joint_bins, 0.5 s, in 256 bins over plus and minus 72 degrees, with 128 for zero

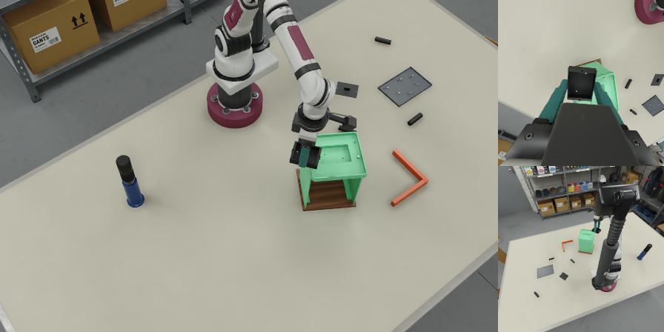R joints 11 19 91 -24 87 107, 378 -65 1011, -6 4 -100, -59 80 7, 51. Camera 899 -643 2135, -43 33 -84, 61 79 0

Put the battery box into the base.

108 135 128 132 122 115 131
